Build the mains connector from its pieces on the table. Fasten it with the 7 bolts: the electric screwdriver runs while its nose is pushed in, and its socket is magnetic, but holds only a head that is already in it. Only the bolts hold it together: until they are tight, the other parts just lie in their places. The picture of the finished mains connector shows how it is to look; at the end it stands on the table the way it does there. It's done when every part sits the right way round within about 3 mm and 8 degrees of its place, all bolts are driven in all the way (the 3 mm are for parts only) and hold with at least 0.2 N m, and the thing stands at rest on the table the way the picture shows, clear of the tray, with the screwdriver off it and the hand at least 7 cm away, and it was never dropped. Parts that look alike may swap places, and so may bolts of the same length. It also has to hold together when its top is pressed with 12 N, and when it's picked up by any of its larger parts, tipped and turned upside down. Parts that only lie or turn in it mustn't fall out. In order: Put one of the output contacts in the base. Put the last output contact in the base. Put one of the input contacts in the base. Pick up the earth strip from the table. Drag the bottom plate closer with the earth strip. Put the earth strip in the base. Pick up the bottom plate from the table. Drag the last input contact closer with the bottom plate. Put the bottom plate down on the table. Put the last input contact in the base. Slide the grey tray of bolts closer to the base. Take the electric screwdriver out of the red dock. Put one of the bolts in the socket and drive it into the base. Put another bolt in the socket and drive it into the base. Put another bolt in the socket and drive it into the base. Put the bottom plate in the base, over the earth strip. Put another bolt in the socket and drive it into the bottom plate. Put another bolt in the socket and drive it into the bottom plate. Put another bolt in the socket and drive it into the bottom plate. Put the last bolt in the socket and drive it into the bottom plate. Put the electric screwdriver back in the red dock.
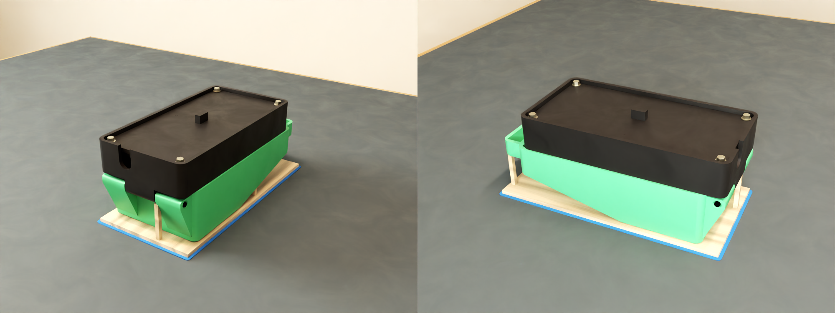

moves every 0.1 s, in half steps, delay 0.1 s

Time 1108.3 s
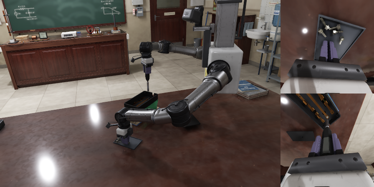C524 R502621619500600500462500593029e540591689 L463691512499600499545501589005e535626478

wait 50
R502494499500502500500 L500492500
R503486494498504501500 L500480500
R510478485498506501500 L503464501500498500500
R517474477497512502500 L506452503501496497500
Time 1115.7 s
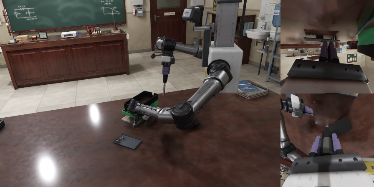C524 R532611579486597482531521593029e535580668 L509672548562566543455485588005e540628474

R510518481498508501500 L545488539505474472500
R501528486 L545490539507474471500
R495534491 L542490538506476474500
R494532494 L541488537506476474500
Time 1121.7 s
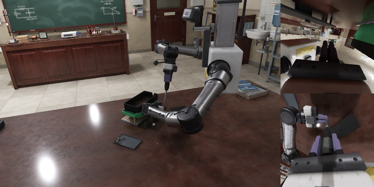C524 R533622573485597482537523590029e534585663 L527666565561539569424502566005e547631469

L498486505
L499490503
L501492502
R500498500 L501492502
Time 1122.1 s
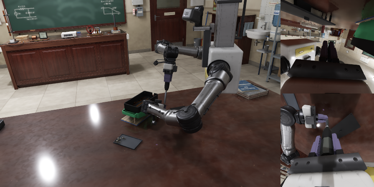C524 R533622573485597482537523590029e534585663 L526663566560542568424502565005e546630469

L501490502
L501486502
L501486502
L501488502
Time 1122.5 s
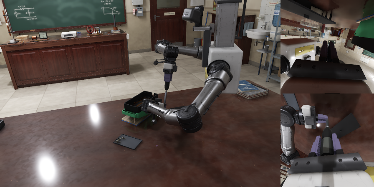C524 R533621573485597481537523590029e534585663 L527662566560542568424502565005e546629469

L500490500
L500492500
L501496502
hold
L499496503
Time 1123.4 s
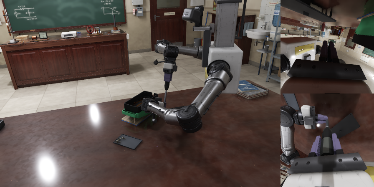C524 R533621573485597482537523590029e534585663 L527660566561538569424501566005e546630469

L505496504521500484500
hold
L503498501
L500498500501500497500
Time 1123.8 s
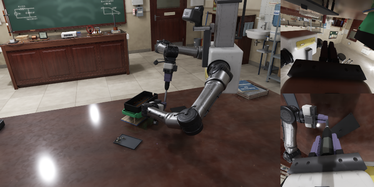C524 R533621573485597482537523590029e534585663 L527660567564523573425501566005e547634470

L501498502501500497496
L499498503
L498498501
L499502498500500500509
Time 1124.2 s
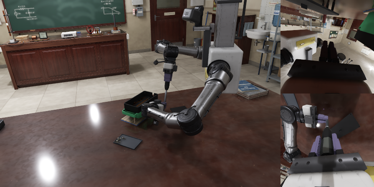C524 R533621573485597482537523590029e534585663 L527660567564523573425501566004e547634470

L499506498500500500497
hold
hold
L500500500500500500509
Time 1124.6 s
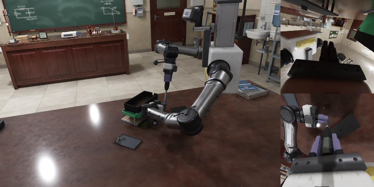C524 R533621573485597482537523590029e534585663 L527661567564523573425501566004e547634470

hold
hold
hold
hold
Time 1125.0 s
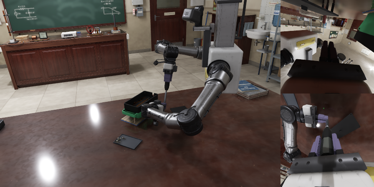C524 R533622573485597482537523590029e534585663 L527661567564523573425501566004e547634470

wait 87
L500498500500500500514
L500500500500500500512
hold
L500500500
L500500500500500500506
R500496500 L494498494
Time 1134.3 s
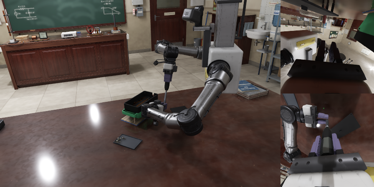C524 R533622573485597482537523590029e534585663 L527661567564523573425501566016e547634470

R500494500 L486496483500500500507
R501490502 L475492472501500502500
R501488502 L466492464504502507500
R502484503 L467494466506504515500
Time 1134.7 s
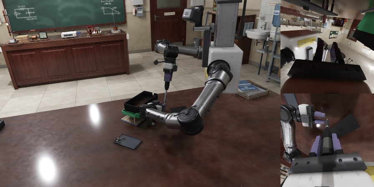C524 R533620574485597482537523590029e534584663 L523660562564524573425499566023e547633469

R502484503 L473498476511506524500
R504484503 L481502486512508530500
R504484503 L482506489514510533500
R502484503 L483506491514512533500
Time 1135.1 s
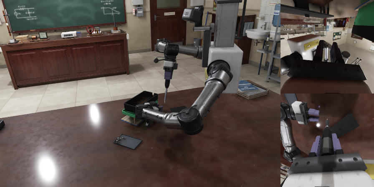C524 R534617574485597482537523590029e534583663 L518660558563529572430481569023e547632469

R500484504 L483506491514512533500e494494501
R498486508e504488507 L482504489512512534500
R492490511 L483504486512512534497
R486494517502500499500 L484506488511514533509
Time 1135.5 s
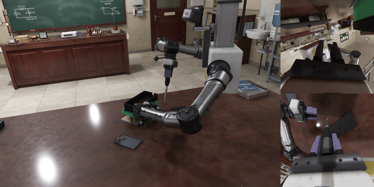C524 R533614576484597482537523590029e535581665 L514661555561539569447456572023e546631469

R485498522 L485506490513514532500
R483498523503500498500 L483504491513516532500
R480500522 L484506488511516533500
R480500522501500497500 L482506489511516533500
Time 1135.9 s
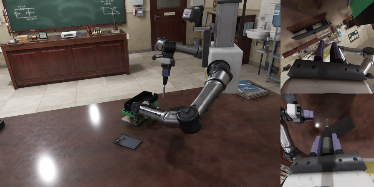C524 R530614580486598484537521591029e535581668 L511662553559546566465441572021e546631470

R483498523501500497500 L482506489513516532497
R483498523503500498500 L482506489513518532500
R481498524503502498500 L484504488510520531500
R481500524 L482504489510520531509
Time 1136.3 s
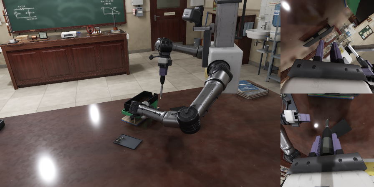C524 R526615585488598485538518591029e536582672 L507663551556553564490428569022e545632470

R481500524502500499500 L483504491510520531500
R481500524503500498500 L485506490510520531500
R482500521 L484506488509522529500
R482500521503500498500 L482506487509522529497
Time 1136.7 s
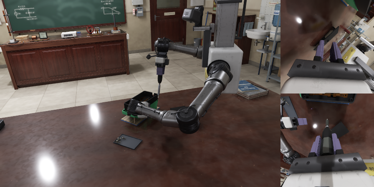C524 R522615590489599487538516591029e536583675 L504664548552561560517424563021e545632471

R480498522 L481504490509522529500
R481498524501500497500 L482504489509522529500
R483500523501500497500 L484504488508524527509
R483500523503500498500 L484504488508524527500
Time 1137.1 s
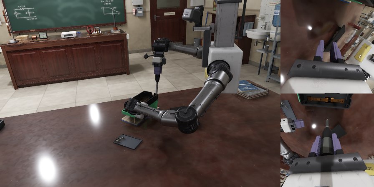C524 R518615595491599488538514591029e537584679 L500665545548569555546427551018e543632472

R483498523503500498500 L482504489508526527500
R483498523503500498500 L482506487508526527500
R483500523 L482504489508526527497
R480500522502500499500 L482504489507526526500e494492501
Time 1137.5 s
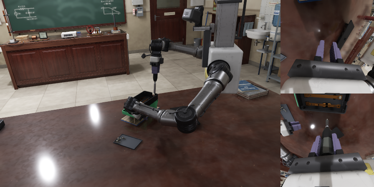C524 R515615600492599491539512592029e538585682 L496666543544575550568436536020e543632473

R480498522503500498500 L482504489506526527500
R480498522 L482504489506528527496
R483498523502500499500 L484506488505528525500
R483500523501500497500 L484506488506528522500
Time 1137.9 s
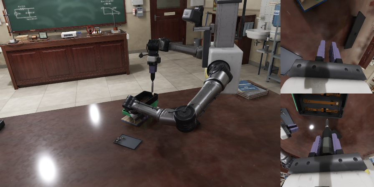C524 R511615604493599492539510592029e539585684 L493667541540580545583448520016e542631473

R483500523503500496500e503494510 L482504489506528522500
R480498522 L480504488505530525500
R480498522502502499500 L482504487505530525500
R481500524503502498500 L484506488504530523500
